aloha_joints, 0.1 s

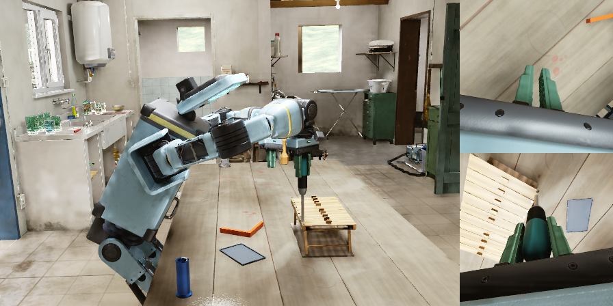R joints 144 46 -98 92 -73 99 95, 532 -272 1054, 0 -1 -100, -76 -66 1, 31. L joints 132 63 -97 112 -70 77 -3, 470 254 959, 0 -34 -94, -77 -60 22, 10. Torso joints 375. Base. Camera 319 -1681 1416, -2 98 -20, 100 1 -3
[2.310, 1.098, -1.700, 1.951, -1.215, 1.339, -0.047, 0.09, 2.513, 0.796, -1.718, 1.603, -1.266, 1.725, 1.664, 0.28, 0.375, 0.000, 0.000, 0.000]

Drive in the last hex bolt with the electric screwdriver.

[2.310, 1.098, -1.700, 1.952, -1.215, 1.339, -0.046, 0.09, 2.515, 0.805, -1.717, 1.601, -1.268, 1.730, 1.654, 0.00, 0.375, 0.000, 0.000, 0.000]
